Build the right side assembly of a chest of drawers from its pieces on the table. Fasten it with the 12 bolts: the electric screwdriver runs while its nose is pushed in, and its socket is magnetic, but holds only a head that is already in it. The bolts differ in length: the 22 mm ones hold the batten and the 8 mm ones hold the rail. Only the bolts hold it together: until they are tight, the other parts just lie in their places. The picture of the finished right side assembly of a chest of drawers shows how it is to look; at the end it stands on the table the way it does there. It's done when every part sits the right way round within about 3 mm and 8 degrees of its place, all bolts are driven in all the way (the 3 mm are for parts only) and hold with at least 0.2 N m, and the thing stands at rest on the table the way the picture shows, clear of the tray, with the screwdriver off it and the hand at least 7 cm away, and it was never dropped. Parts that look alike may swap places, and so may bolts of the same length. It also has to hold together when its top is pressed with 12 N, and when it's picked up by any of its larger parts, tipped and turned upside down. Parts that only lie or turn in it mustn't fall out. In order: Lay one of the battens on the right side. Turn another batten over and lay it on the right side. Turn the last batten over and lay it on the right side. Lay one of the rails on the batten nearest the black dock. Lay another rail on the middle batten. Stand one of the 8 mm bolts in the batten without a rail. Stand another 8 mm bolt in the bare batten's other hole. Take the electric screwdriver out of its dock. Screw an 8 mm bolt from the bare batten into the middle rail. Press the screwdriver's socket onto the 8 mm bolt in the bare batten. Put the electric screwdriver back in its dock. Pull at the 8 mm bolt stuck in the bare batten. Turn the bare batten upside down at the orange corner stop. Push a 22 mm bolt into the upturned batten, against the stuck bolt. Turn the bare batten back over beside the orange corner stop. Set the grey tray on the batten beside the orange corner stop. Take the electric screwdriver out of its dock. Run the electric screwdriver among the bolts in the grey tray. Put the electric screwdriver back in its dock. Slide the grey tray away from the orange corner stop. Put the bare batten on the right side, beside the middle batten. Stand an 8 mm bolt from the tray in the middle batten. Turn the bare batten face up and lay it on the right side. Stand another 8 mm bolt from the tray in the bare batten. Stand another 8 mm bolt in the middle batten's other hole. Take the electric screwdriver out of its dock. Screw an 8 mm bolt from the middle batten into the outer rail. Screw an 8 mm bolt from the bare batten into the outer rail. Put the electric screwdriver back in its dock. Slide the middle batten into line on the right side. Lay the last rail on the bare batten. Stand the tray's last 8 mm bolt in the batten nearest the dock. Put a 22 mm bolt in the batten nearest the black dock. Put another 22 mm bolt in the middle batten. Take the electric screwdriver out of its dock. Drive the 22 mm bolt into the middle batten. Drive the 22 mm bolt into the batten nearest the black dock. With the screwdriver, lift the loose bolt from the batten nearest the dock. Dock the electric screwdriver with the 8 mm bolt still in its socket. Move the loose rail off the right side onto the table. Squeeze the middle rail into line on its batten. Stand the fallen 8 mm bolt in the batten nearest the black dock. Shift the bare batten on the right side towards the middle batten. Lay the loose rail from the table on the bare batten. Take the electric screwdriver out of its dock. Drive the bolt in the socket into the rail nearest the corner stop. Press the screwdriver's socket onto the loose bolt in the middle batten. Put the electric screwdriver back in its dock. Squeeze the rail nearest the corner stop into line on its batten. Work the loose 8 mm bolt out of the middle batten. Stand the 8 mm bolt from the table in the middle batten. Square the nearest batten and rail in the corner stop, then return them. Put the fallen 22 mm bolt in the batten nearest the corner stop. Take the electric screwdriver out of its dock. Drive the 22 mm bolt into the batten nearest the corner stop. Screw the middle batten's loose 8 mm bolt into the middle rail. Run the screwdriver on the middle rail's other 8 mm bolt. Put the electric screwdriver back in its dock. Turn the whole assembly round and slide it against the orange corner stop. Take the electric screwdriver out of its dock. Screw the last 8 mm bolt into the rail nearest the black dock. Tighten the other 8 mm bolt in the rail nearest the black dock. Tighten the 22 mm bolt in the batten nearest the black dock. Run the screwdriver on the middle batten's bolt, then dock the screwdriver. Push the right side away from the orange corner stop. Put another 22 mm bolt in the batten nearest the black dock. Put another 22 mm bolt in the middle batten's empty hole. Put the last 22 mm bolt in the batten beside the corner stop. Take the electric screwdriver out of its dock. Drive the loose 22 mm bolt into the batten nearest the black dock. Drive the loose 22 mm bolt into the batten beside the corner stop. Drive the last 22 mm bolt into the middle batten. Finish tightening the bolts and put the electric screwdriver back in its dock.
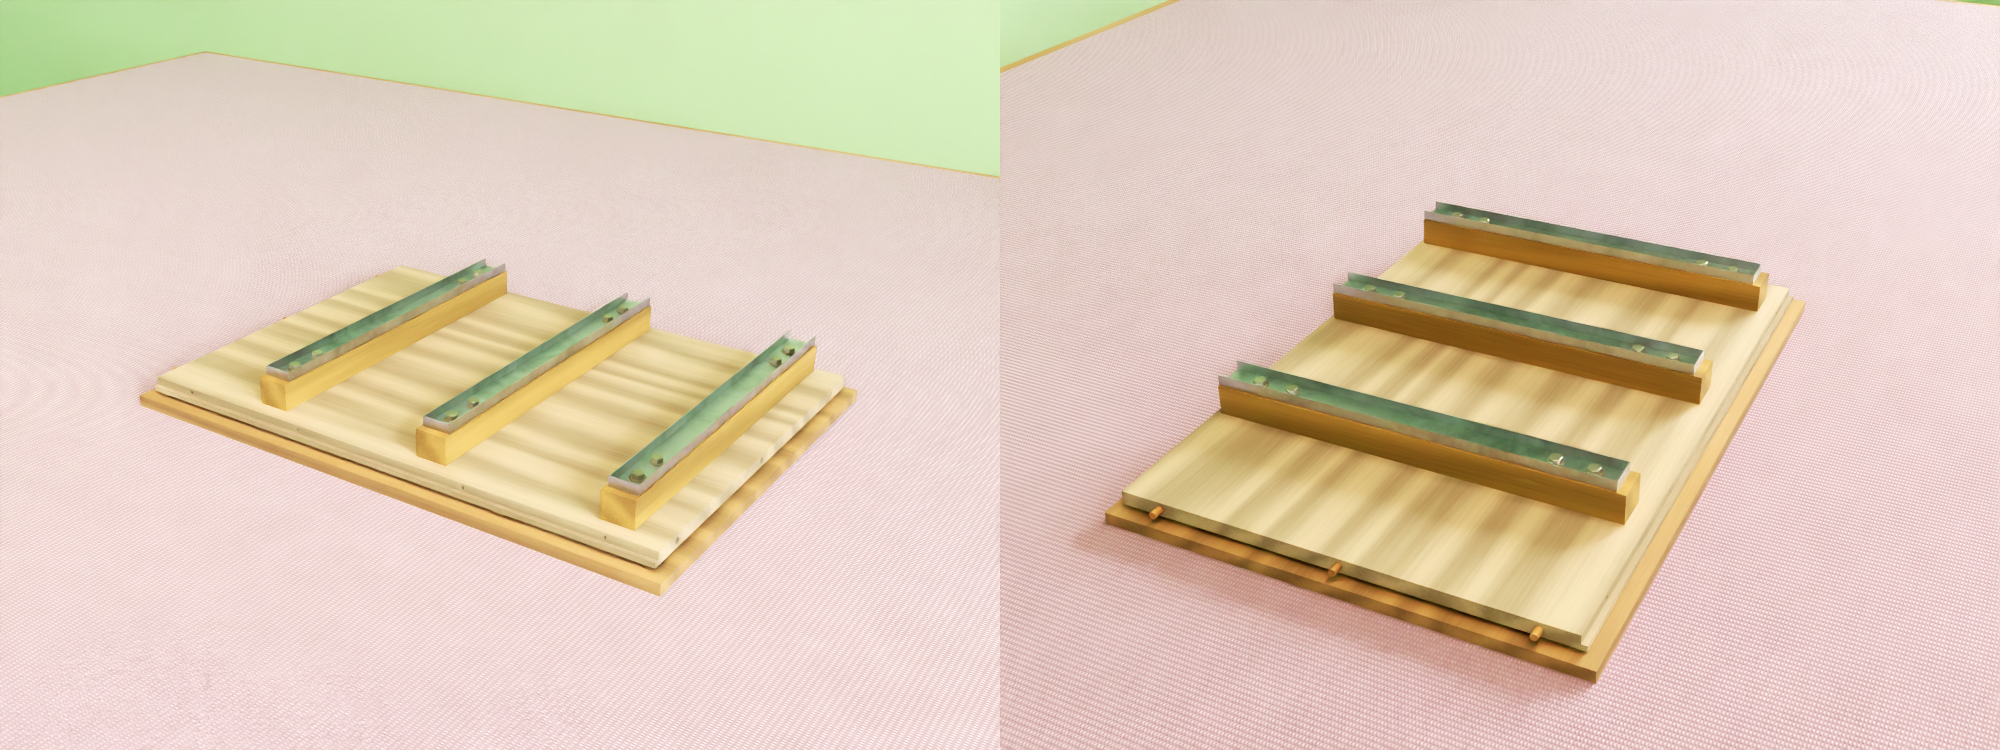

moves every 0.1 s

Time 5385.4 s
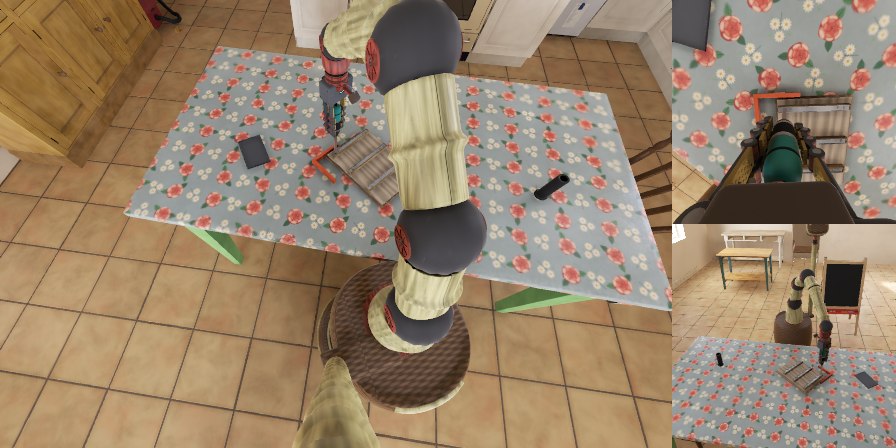C566 R500671417500600500574500567034e524552328

R501500499
R501501499
R501497499
hold
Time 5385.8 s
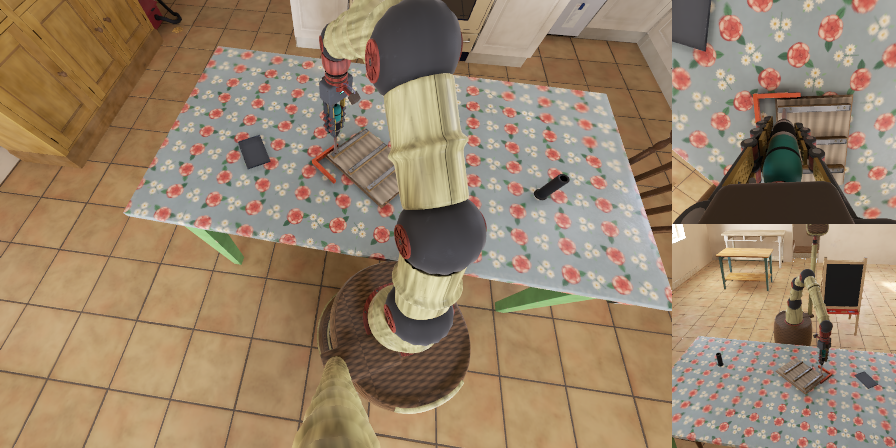C566 R500672417500600500574500567034e524552328

hold
hold
hold
hold
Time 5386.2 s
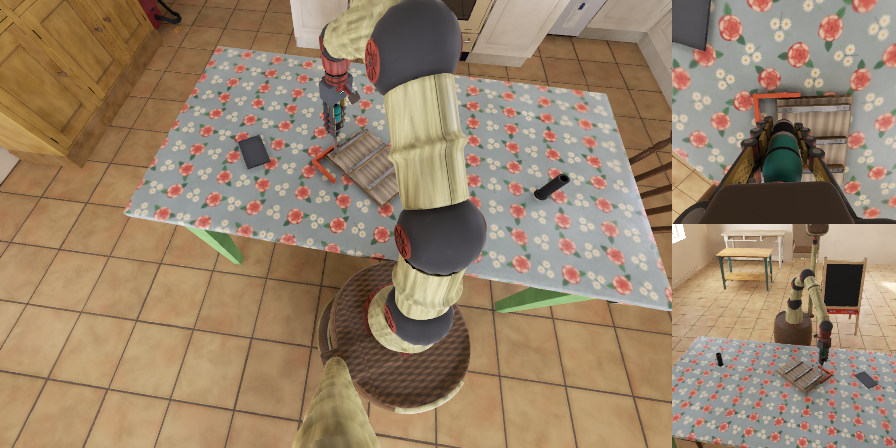C566 R500672417500600500574500567034e524552328

hold
hold
hold
hold
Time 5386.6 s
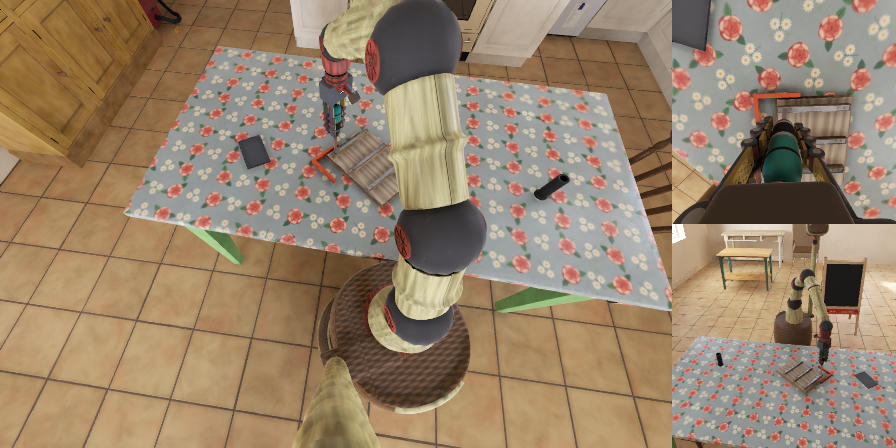C566 R500672417500600500574500567034e524552328

hold
hold
hold
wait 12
R501499499
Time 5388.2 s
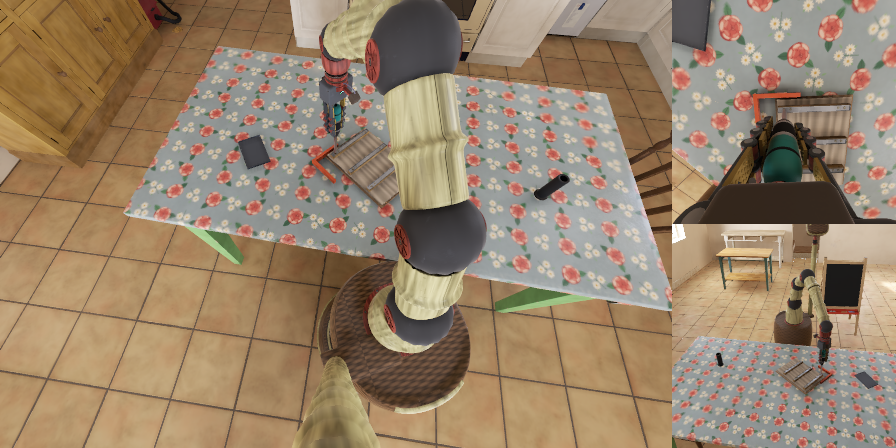C566 R500672417500600500574500567034e524552328

R501501498
R501503498
R501504498
hold
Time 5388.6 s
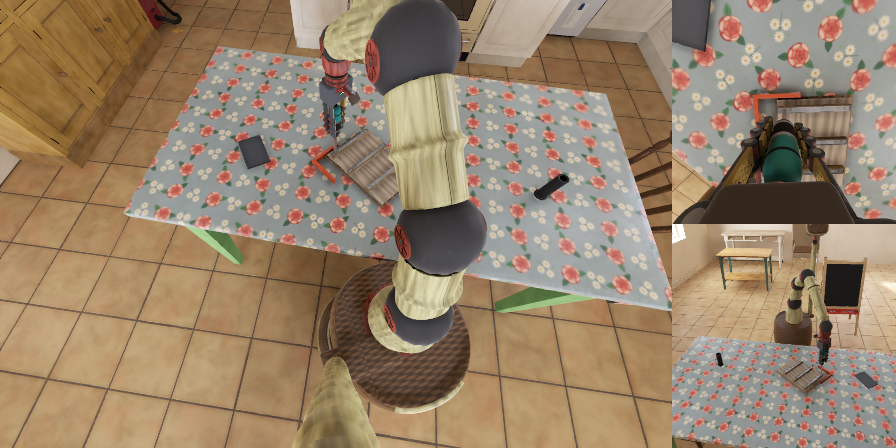C566 R499672418499600500574500567034e524552329

hold
R502503498
hold
R502502498
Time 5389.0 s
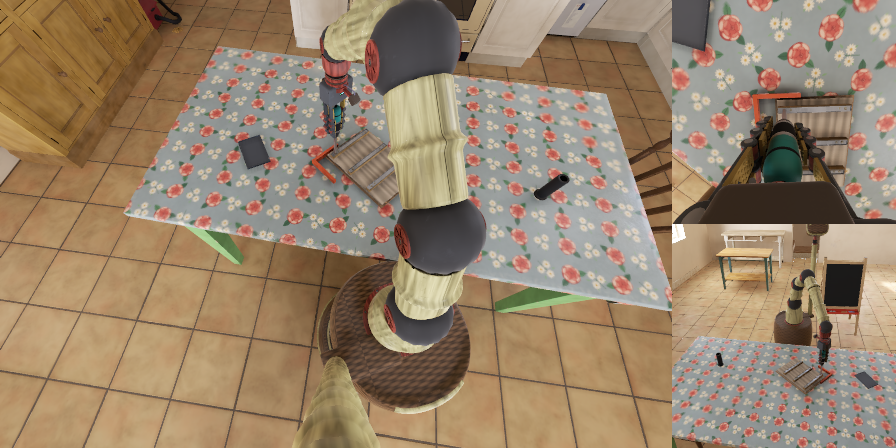C566 R500673418499600500574501567034e524552329

hold
R501503499
hold
hold
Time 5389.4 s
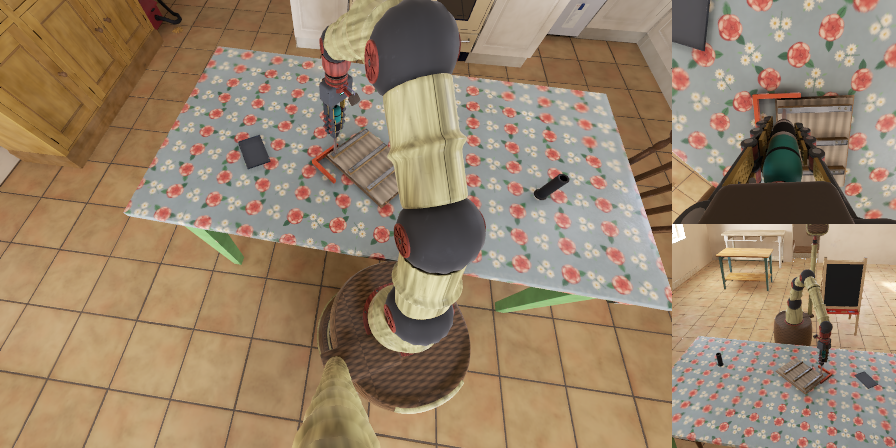C566 R499673418499600500574501567034e524553329

hold
R502503498
hold
hold
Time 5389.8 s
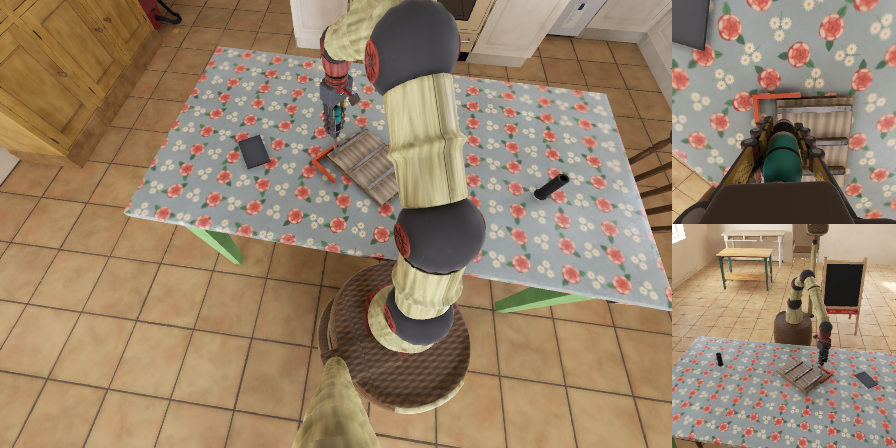C566 R500673418499600500574501567034e524553329

R501502498
hold
R501503498
hold
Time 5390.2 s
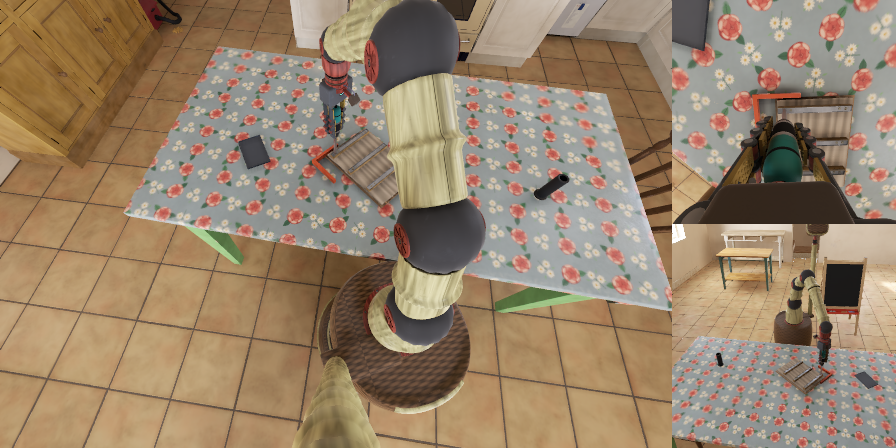C566 R499673418499600500574501567034e524553330

hold
hold
hold
hold
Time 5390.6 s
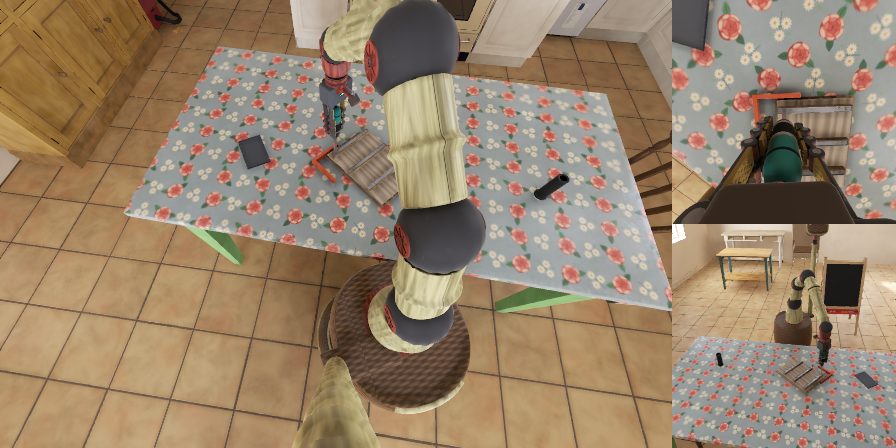C566 R499674418499600500574500567034e524553329

R502503498
hold
hold
hold
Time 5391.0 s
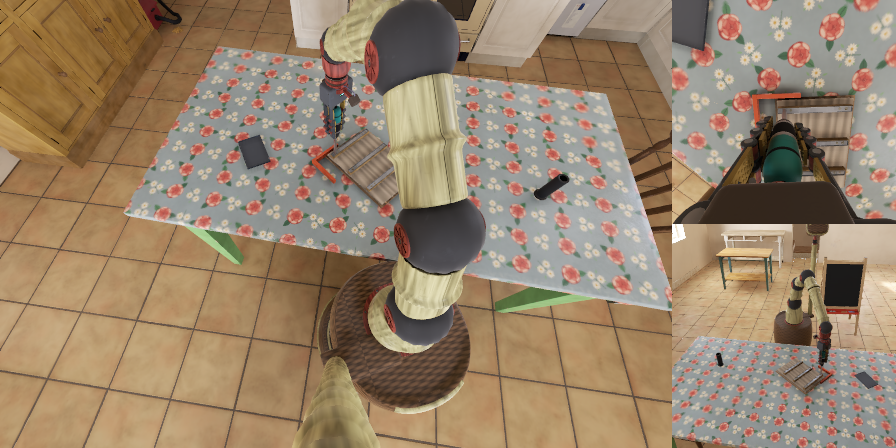C566 R500674418499600500574501567034e524553329

R501503498
hold
hold
hold
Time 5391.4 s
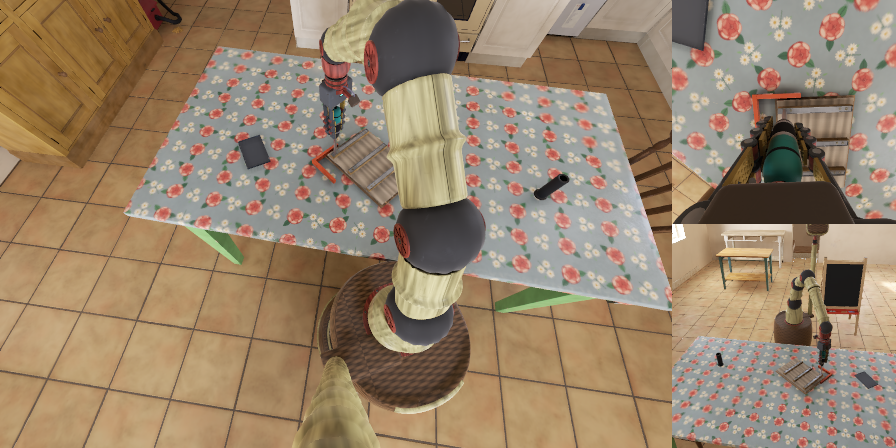C566 R499674418499600500574500567034e524553329

hold
R502503498
hold
R502503498
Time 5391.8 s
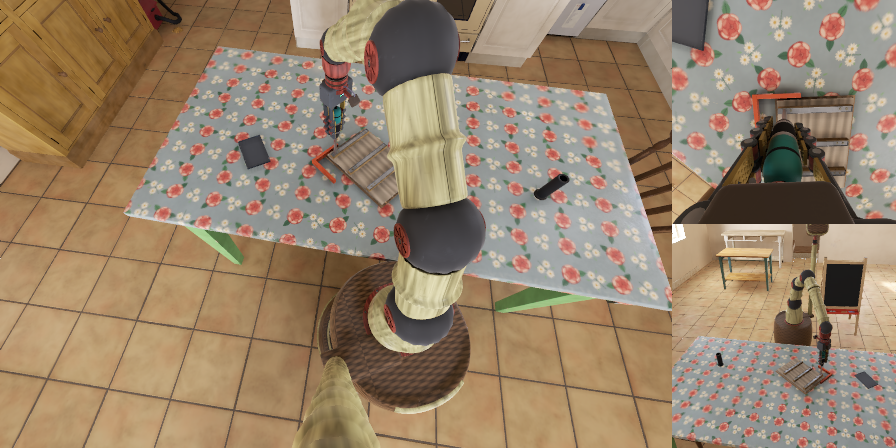C566 R500674418499600500574500567034e524553329

hold
hold
hold
R501503498
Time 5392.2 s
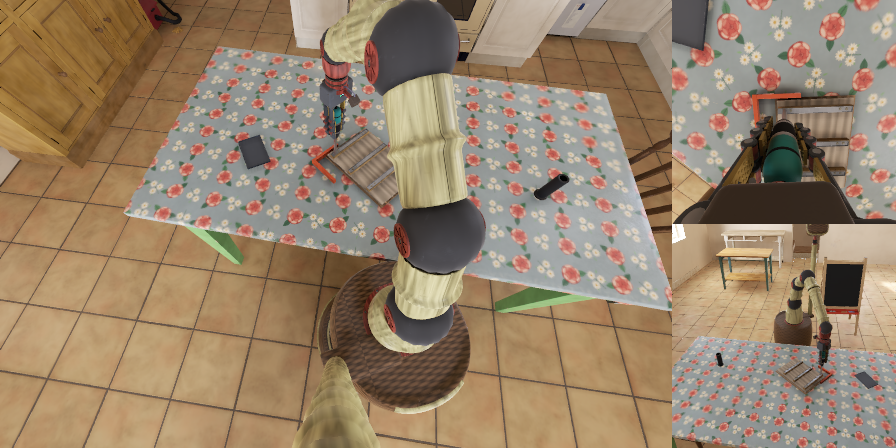C566 R500674418499600500574501567034e524553330

hold
hold
hold
hold
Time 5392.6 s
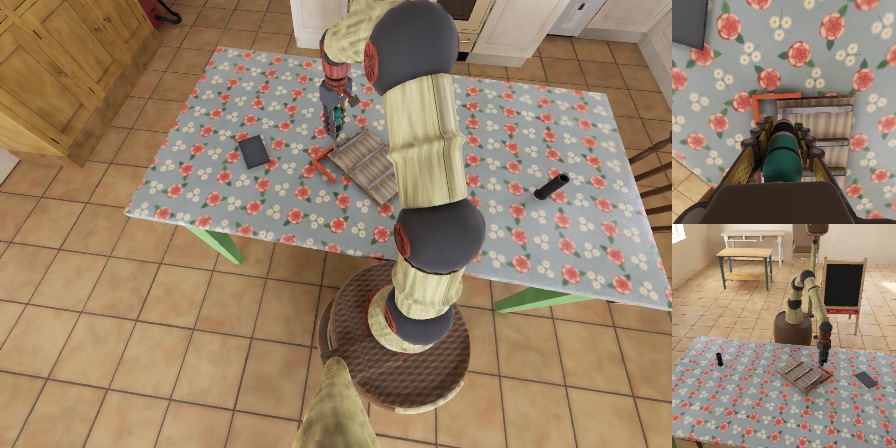C566 R499674418499600500574500567034e524553330

hold
R502503498
hold
hold
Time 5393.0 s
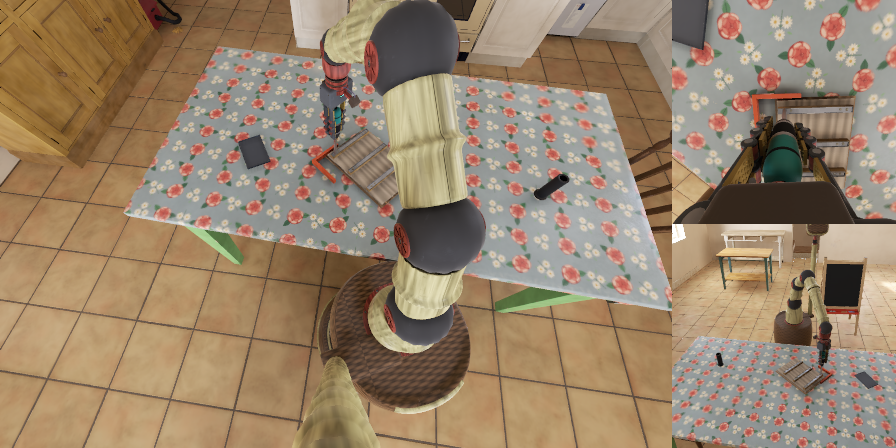C566 R500675418499600500573501568034e524553330

R501503498
hold
hold
hold
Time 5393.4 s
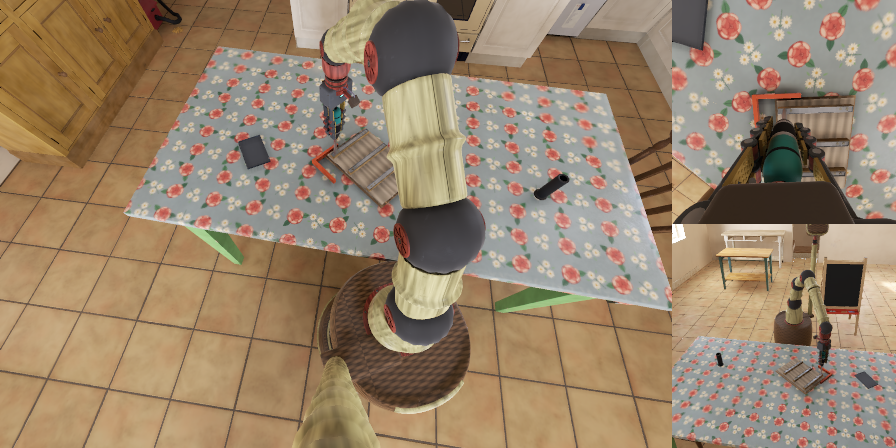C566 R499675418499600500574500567034e524553330

hold
hold
R501502498500499499500
R501501498500496499500
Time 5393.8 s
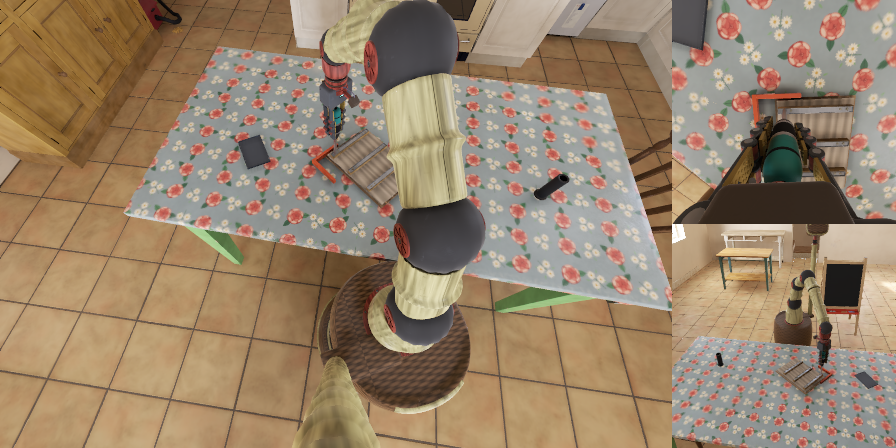C566 R499675418500600500574500568034e524553330

R502496498500493500500
R501483498
R500472498500498500500
R498472501
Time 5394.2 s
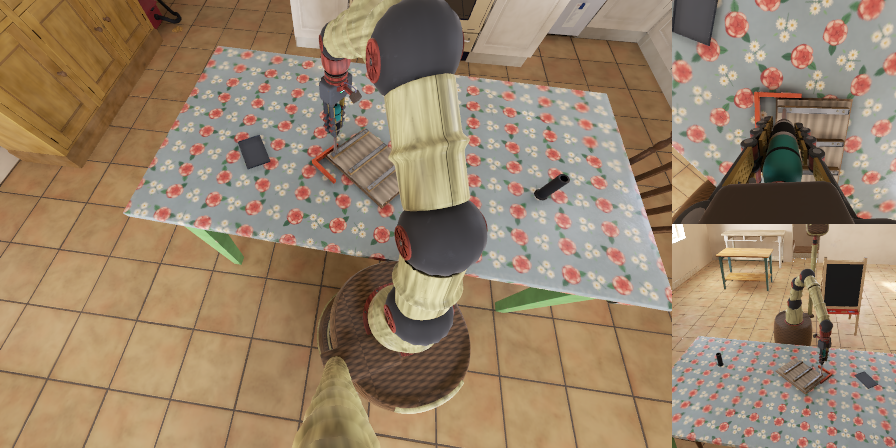C567 R499669417500600500569500572034e524551326

R498483503
R499494503499500500500
hold
hold
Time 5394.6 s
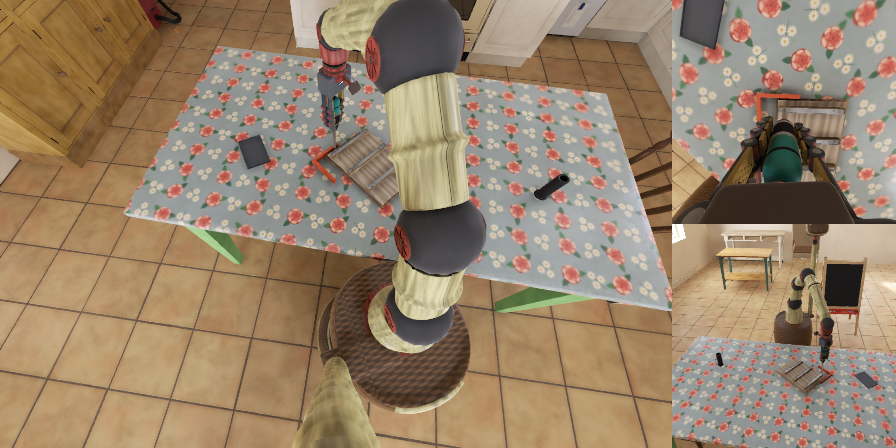C567 R498666418500600499569500573034e524550327

hold
hold
hold
hold
hold
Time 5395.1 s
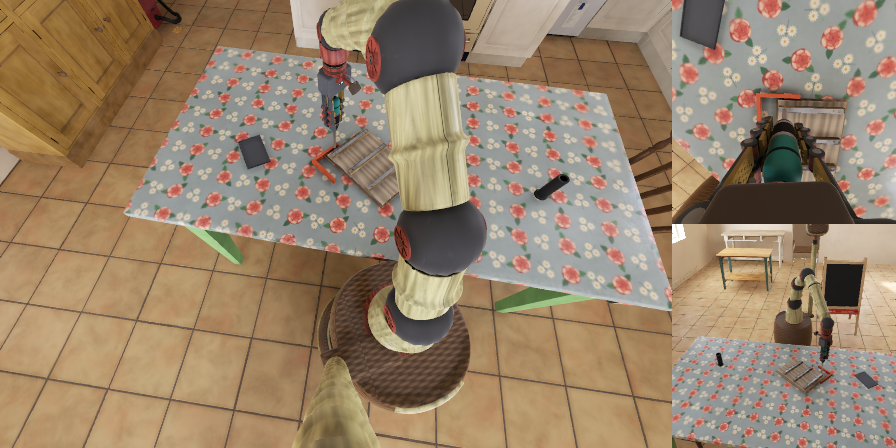C566 R499666418500600500569500573034e524550327

hold
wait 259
R501497498
R504497495
R508498491500501500500
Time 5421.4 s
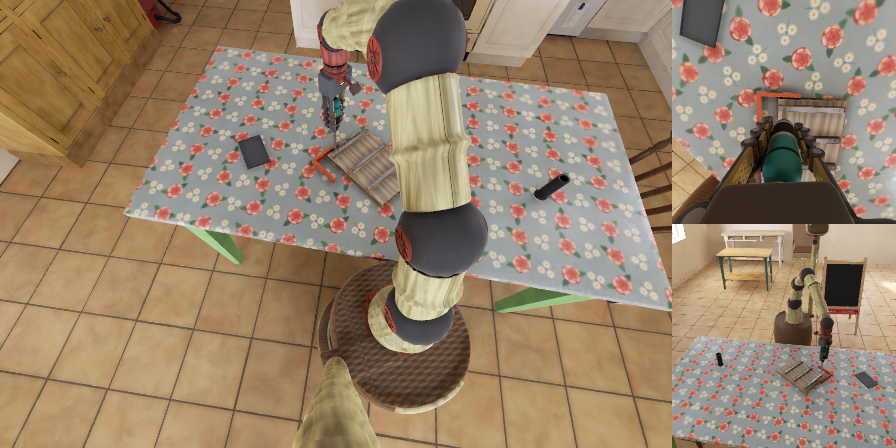C567 R500666417500600500569500572034e525550326

R515498483500502500500
R521499476500502500500
R526500471500503500500
R528502469500503500500
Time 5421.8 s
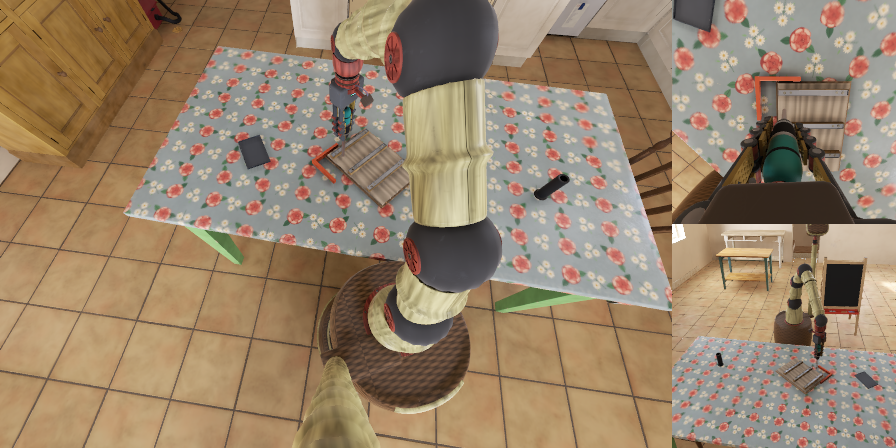C566 R508667407500600500572500570034e529545319

R524503474500503500500
R519504480
R511504489499501499500
R505504494499501499500
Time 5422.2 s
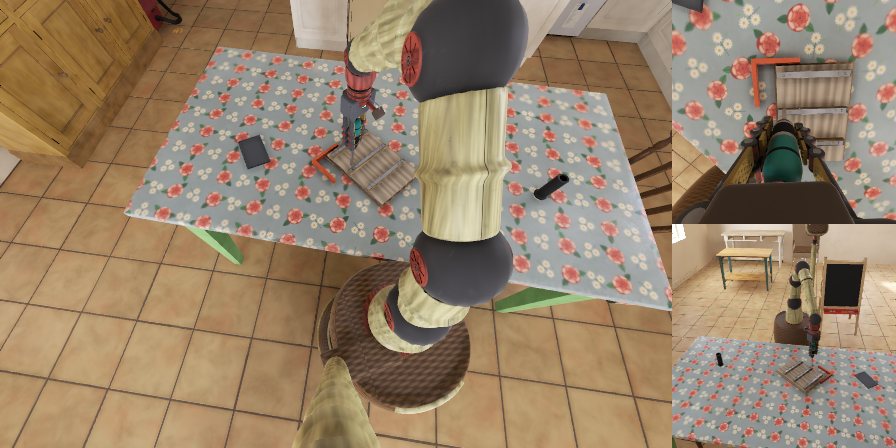C566 R515669401500600500573500568034e532542314

R502502497
hold
R501497499
hold
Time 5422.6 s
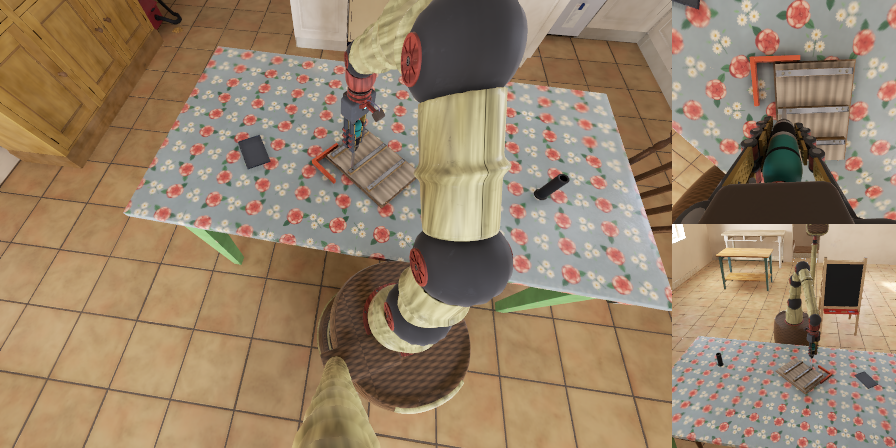C566 R515670400500600500574500568034e532542314

hold
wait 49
R501498498
R502499497
R503499497
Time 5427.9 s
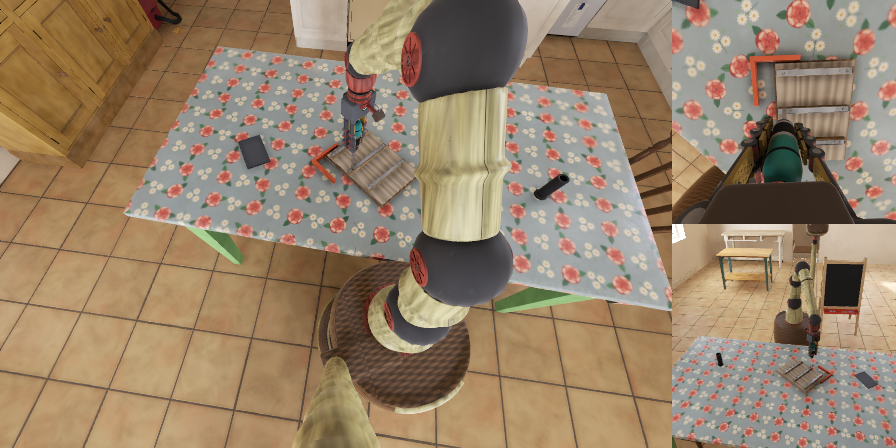C566 R515670400500600500574500568034e532542314

R503499497
R503499498
R502500498
R501500498
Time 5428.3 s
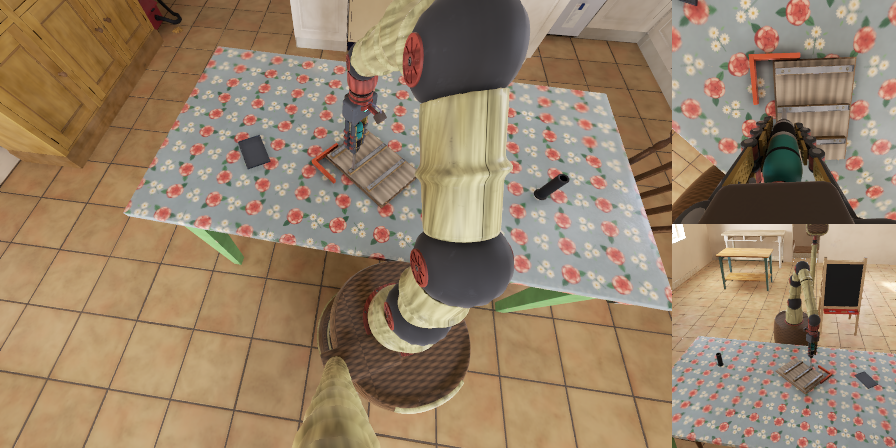C566 R516671399500600500574500568034e532542314

R500500499
R500499499
R501497499
hold
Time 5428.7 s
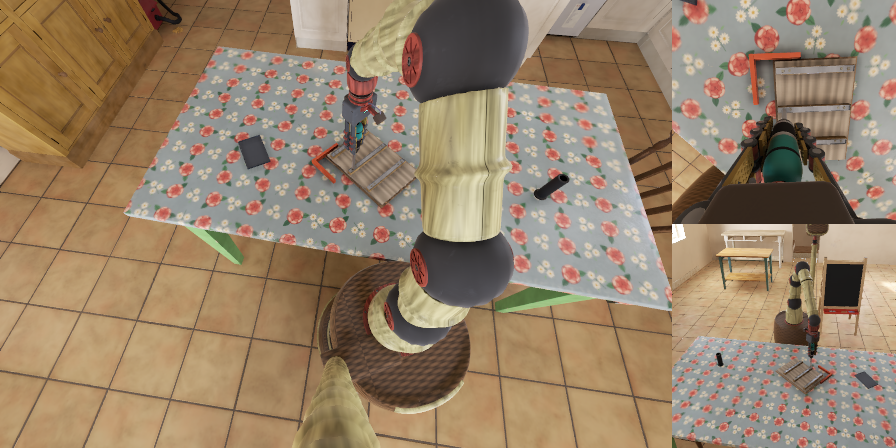C566 R516672399500600500574500568034e532543314

hold
hold
hold
hold
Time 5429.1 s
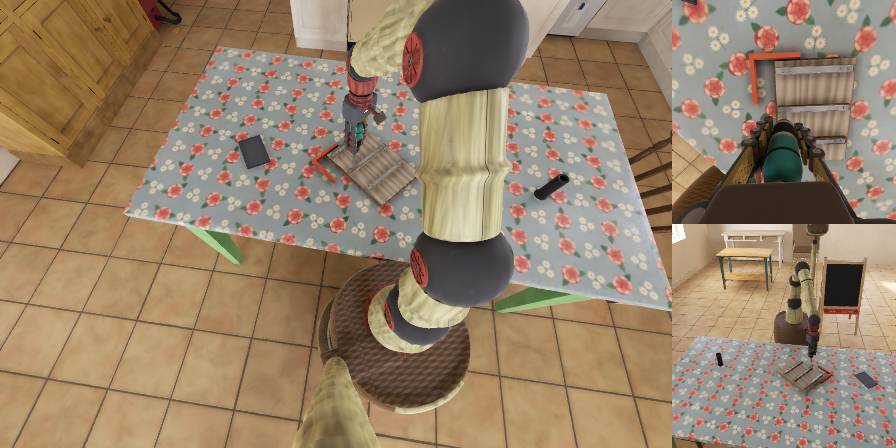C566 R516672399500600500574500568034e532542314

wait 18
R500498499
R501500499
R501502498
R501503498
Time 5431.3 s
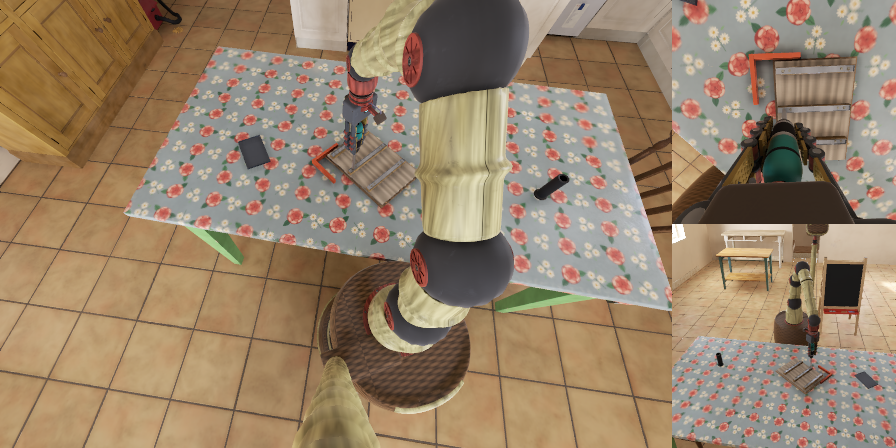C566 R516672399500600500574500568034e532543314

R501503498
hold
R501503498
hold
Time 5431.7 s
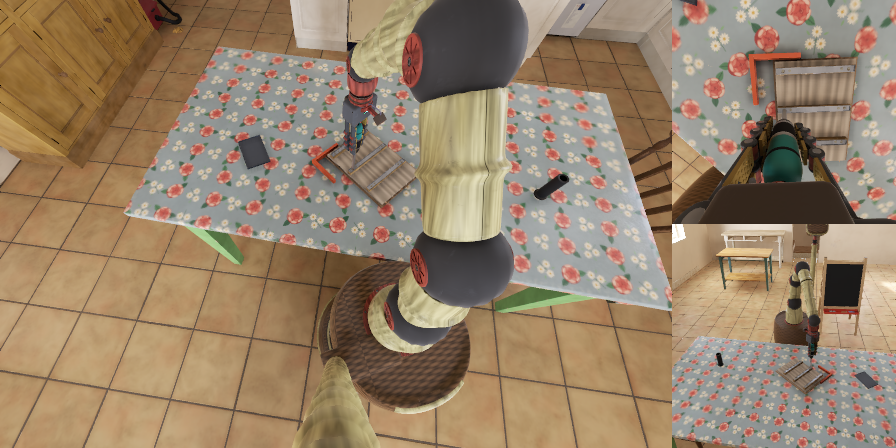C566 R516672399500600500574500568034e532543315

hold
R501501498
R501502498
R501503498
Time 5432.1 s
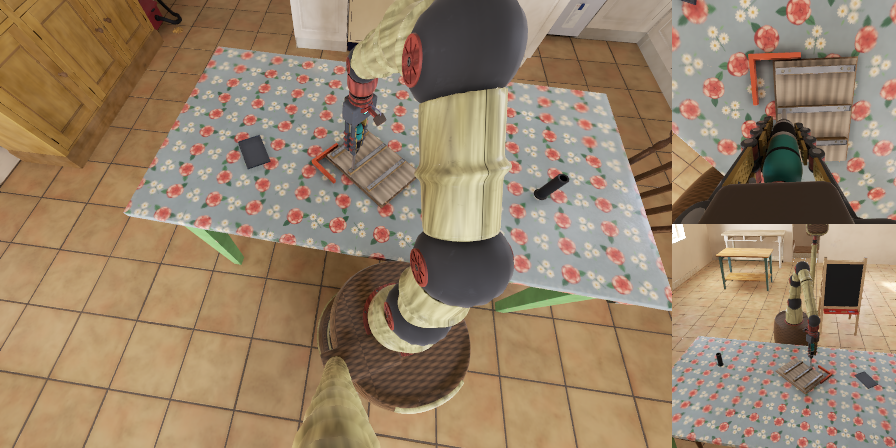C566 R516673399500600500574500568034e532543315

hold
hold
hold
R501503498
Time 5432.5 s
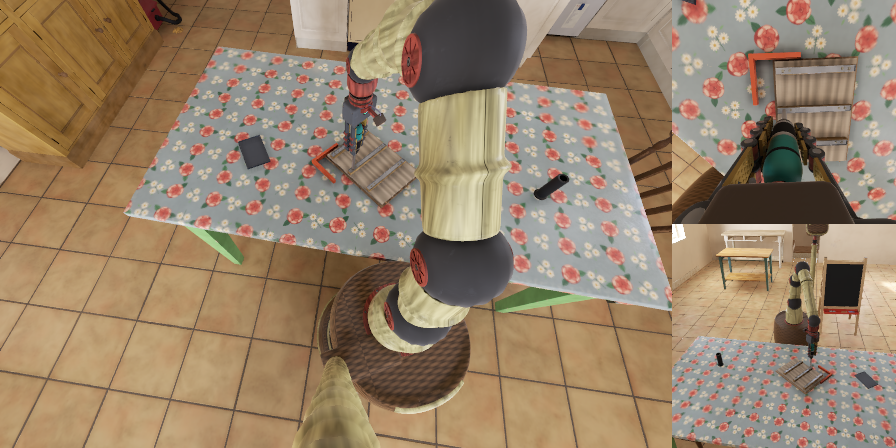C566 R516673399500600500574500568034e532543315

hold
R501502498
hold
R501502498
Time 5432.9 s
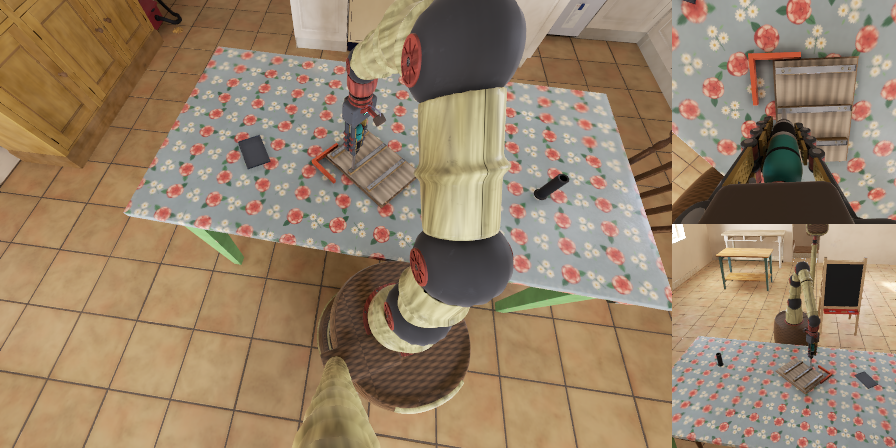C566 R516673399500600500574500568034e532543315

R501503498
hold
hold
R501503498
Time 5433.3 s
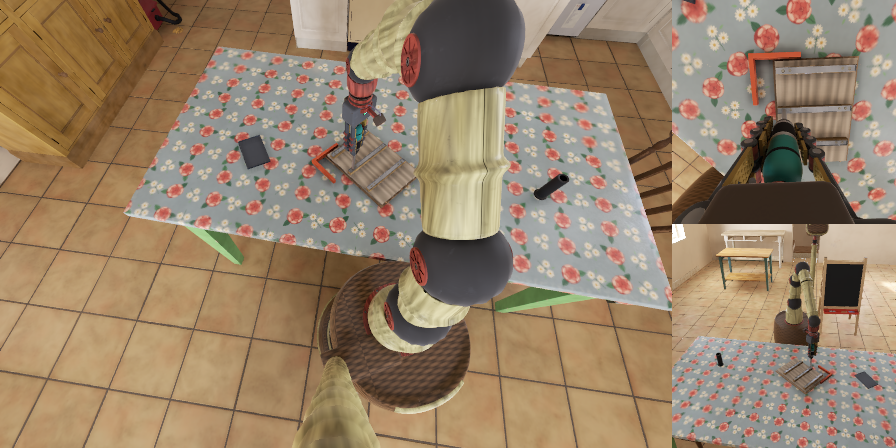C566 R516673399500600500574500568034e532543315

hold
hold
R501503498
hold
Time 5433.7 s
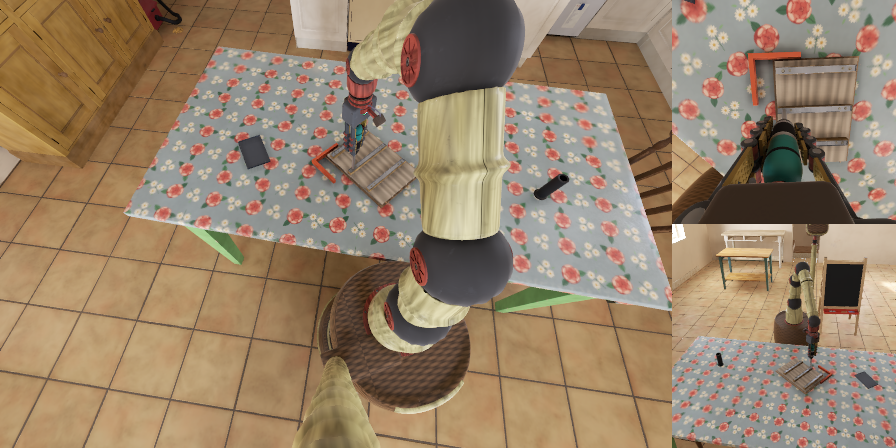C566 R516674399500600500574500568034e532543315

hold
hold
R501503498
hold
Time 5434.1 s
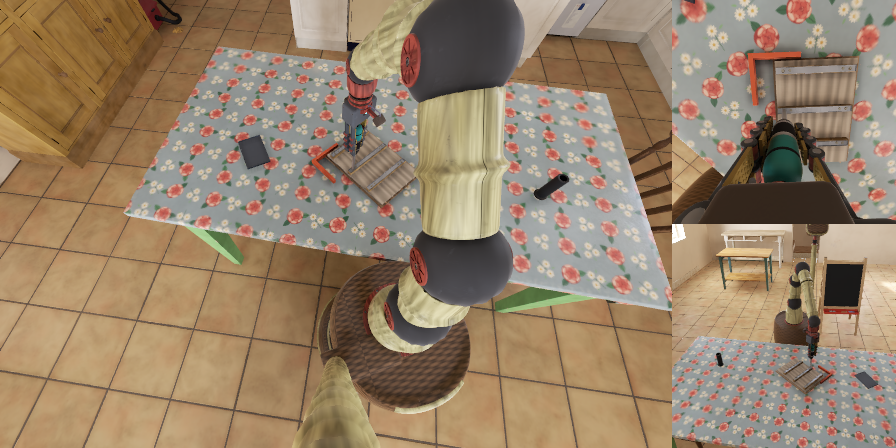C566 R516674399500600500574500568034e532543315

hold
R501503498
hold
hold
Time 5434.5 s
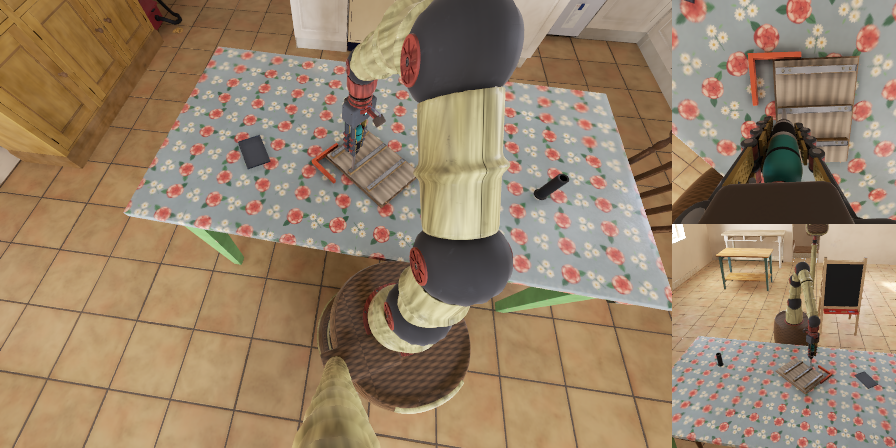C566 R516674399500600500574500568034e532543315

hold
R501503498
hold
hold
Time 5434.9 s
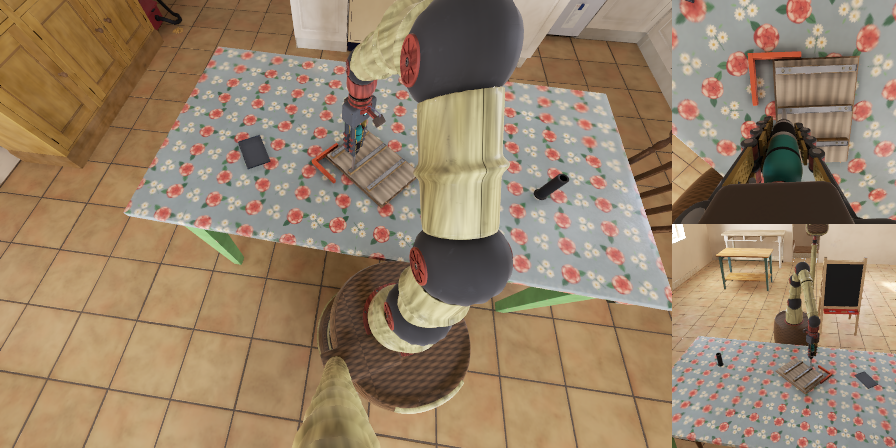C566 R516674399500600500574500568034e532543316

hold
hold
hold
hold
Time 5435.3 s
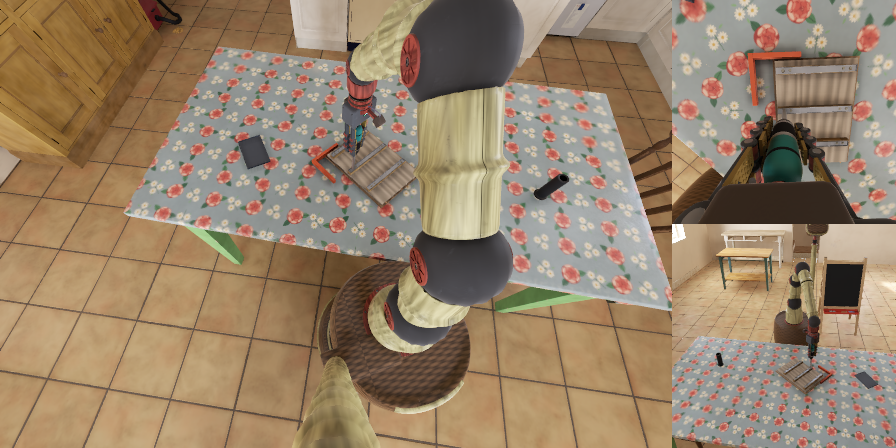C566 R516674399500600500574500568034e532543316

R501503498
hold
hold
hold
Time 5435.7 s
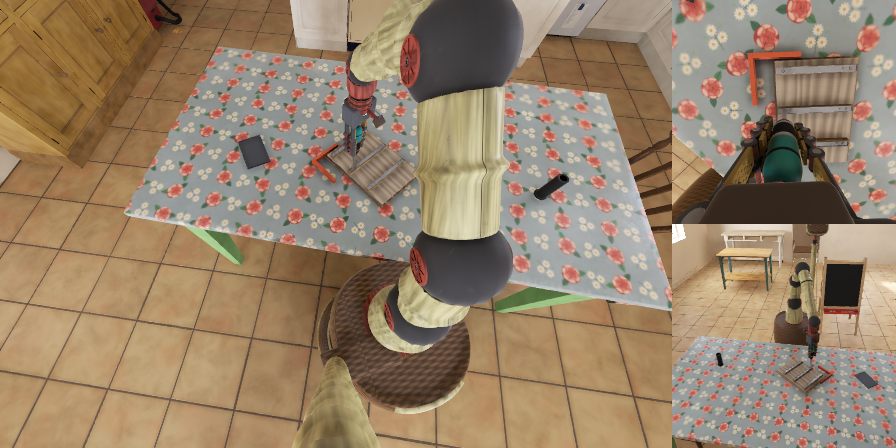C566 R516674399500600500574500568034e532543316

hold
hold
hold
R502502498
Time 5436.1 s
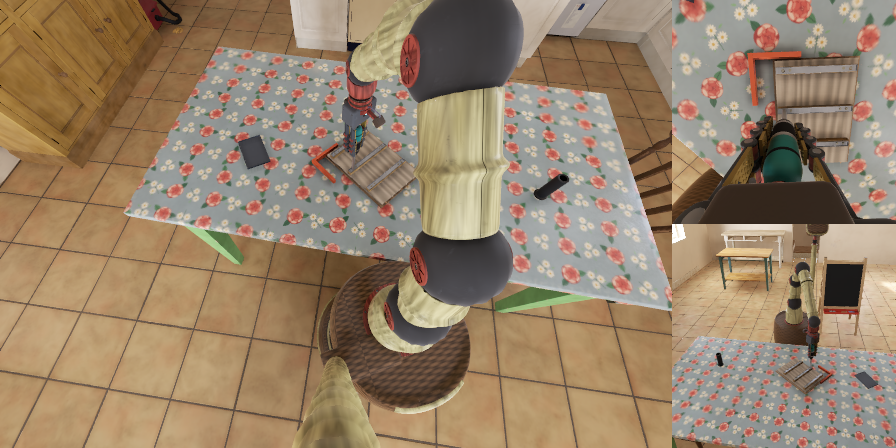C566 R516674399500600500574500568034e532543316

hold
R501502498
hold
hold
